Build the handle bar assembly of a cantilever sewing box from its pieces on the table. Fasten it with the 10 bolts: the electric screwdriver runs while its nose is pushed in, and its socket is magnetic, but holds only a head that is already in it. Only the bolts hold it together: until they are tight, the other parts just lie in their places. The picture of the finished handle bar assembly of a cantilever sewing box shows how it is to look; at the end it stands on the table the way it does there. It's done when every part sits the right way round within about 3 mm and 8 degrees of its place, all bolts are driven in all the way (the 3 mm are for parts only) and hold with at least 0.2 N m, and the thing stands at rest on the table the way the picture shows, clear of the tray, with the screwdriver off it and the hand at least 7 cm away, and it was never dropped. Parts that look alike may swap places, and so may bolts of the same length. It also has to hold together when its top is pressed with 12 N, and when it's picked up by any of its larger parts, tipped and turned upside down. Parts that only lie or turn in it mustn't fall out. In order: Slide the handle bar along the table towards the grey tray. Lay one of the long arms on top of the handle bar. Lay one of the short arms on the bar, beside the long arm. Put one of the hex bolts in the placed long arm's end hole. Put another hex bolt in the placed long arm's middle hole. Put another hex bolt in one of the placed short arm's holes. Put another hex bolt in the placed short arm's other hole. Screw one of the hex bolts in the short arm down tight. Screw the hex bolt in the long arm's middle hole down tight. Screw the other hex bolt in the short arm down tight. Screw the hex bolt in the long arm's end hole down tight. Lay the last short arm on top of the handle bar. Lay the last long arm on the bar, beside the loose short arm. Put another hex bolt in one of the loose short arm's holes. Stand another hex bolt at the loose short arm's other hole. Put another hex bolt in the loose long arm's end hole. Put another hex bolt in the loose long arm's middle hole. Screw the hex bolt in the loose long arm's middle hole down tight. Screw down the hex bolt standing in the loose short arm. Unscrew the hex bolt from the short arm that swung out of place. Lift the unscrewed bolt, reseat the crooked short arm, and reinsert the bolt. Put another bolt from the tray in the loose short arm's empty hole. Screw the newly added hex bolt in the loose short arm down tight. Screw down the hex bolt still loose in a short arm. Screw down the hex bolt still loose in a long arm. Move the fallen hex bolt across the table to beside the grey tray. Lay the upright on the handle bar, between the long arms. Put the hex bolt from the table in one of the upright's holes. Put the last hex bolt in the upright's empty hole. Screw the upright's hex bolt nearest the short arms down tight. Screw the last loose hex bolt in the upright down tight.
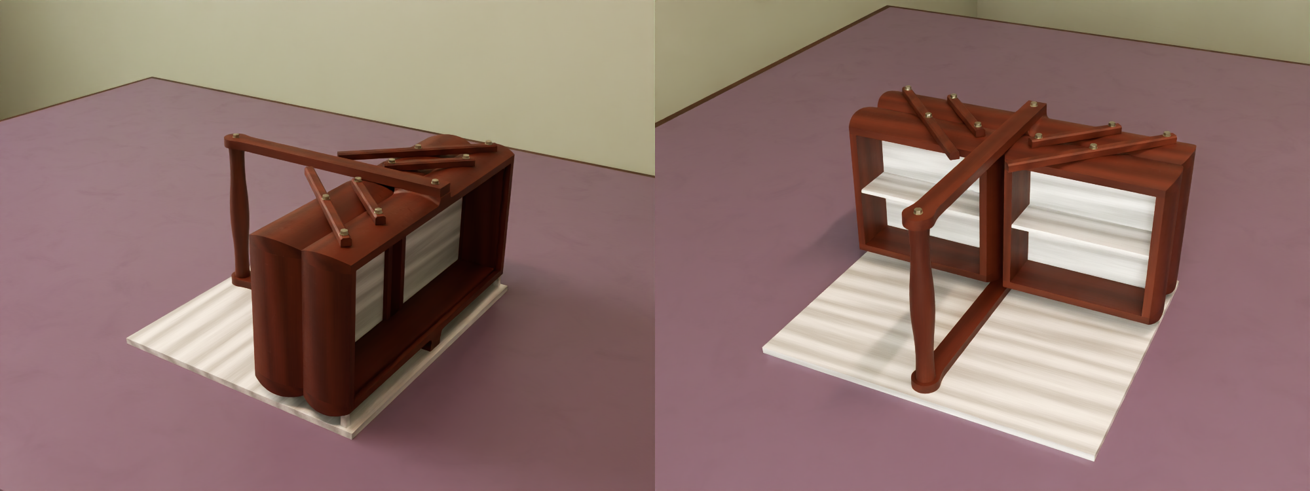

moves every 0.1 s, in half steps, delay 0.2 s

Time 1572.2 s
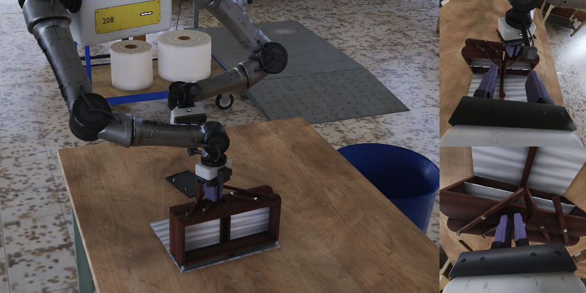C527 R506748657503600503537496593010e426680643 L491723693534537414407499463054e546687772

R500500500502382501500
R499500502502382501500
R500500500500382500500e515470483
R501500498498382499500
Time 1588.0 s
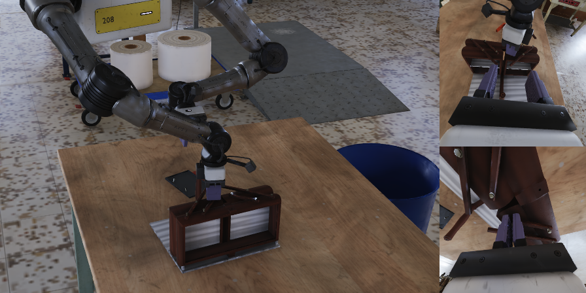C527 R504748654500600496493496400006e437660634 L491723693534537414407499463054e546687772

R499502502500620500500
R500502503500620500500e489518506
R500502503501620498500
R500502503501620498500
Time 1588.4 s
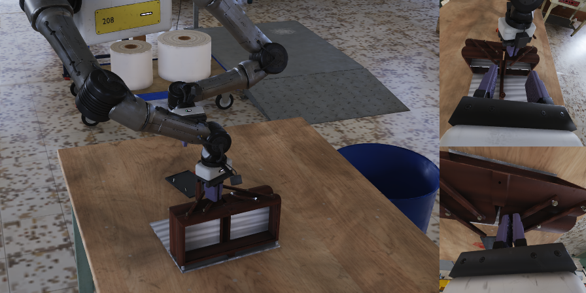C527 R503748655496600498412496453006e434664635 L491723693534537414407499463054e546687772

R500502503502620501500
R503502503503620500500e492522509
R502502504501620498500
R502502504500620500500
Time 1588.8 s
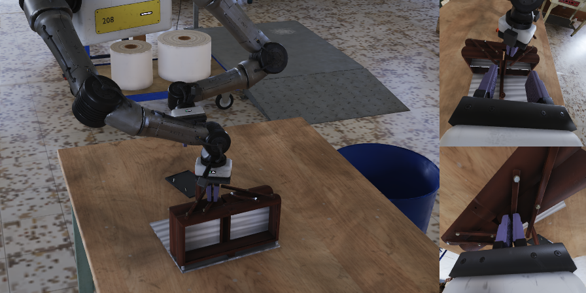C527 R503748656496600502404496529006e432669636 L491723693534537414407499463054e546687772

R503502503500620500500
R503502503501620498500e488526514
R504502501500620497500
R504502501500620497500
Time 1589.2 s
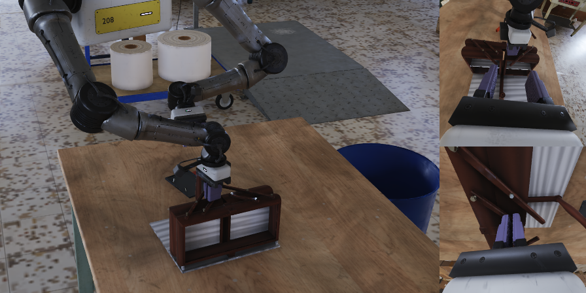C527 R504749657499600504473496596006e429674639 L491723693534537414407499463054e546687772

R506502500501620498500
R506502500501620498500e491526522
R506500500498620499500
R504500498498620499500
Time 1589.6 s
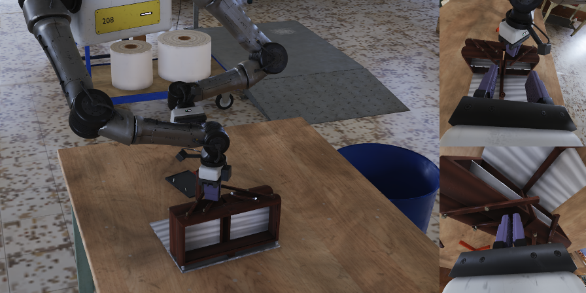C527 R506749656502600504549496587006e426680643 L491723693534537414407499463054e546687772

R504502498500620497500e490528526
R504502498498620499500
R504502498500620500500
R503502497498620499500e493530532
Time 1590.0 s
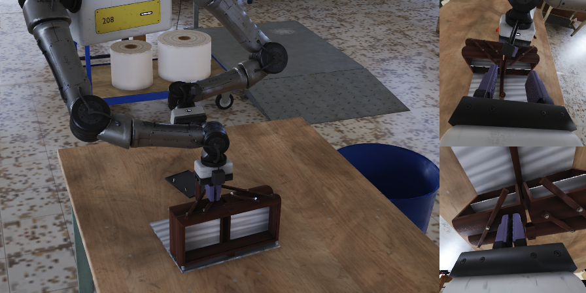C527 R506749655504600500599496516006e424686649 L491723693534537414407499463054e546687772

R503502497498620499500
R500500497498598499514
R500500497498512499504
R500500497500426500500e501480472
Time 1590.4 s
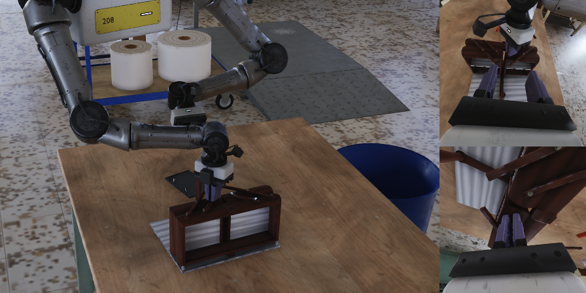C527 R505749654502600497571496429006e423692656 L491723693534537414407499463054e546687772

R500498497500386500500
R500498500500380500500
R500500503501380498500e505470467
R500500500500380500500
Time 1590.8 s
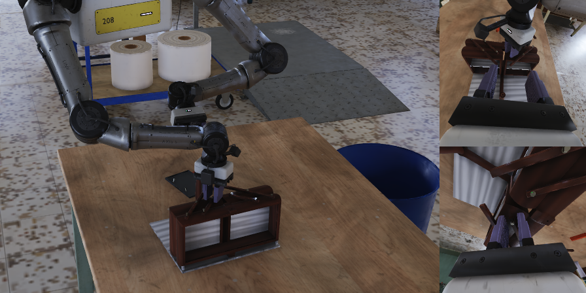C527 R506748654504600499600496492010e424688650 L491723693534537414407499463054e546687772

R500500497500380500500
R500500500502382501500
R500500500502382501500e513468474
R500498500500382500500
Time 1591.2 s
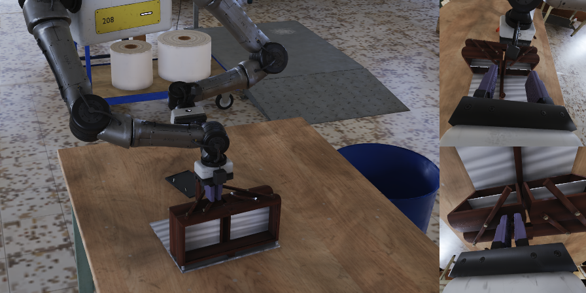C527 R506749656504600503568496573010e426682644 L491723693534537414407499463054e546687772

R500498497500380500500
R499500502500380500500
R500500500500380500500e515470483
R500500500500382500500
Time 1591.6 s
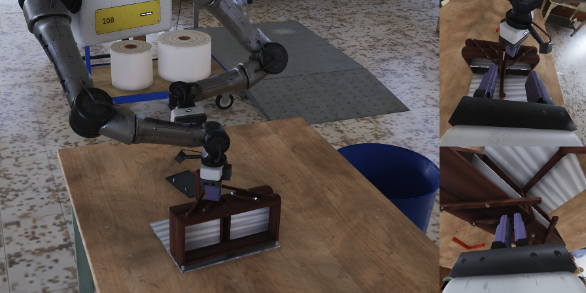C527 R505748657501600504497496600010e428675639 L491723693534537414407499463054e546687772

R501500498500382500500
R502500501500380500500
R502500501500380500500e516472490
R500500500500382500500
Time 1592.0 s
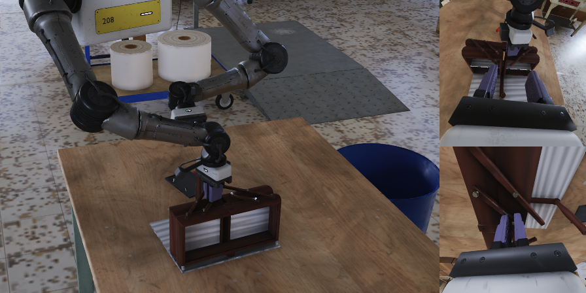C527 R504749657497600503414496551010e431670637 L491723693534537414407499463054e546687772

R498498499500382500500
R499500502500380500500
R502500501500380500500
R502500501500380500500e517476496
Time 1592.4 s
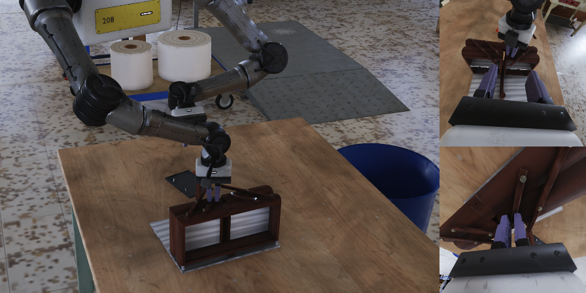C527 R502749656497600500403497475010e434665635 L491723693534537414407499463054e546687772

R500500500500382500500
R498500499500382500490
R500500500500380500500
R502500501500392500500
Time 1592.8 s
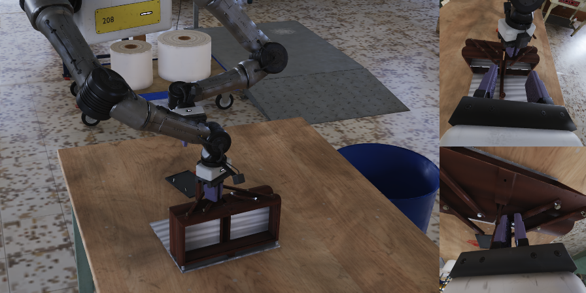C527 R503749654498600497459496409010e437660634 L491723693534537414407499463054e546687772

R501500498500436500500e510486498
R500500500500478500500
hold
hold
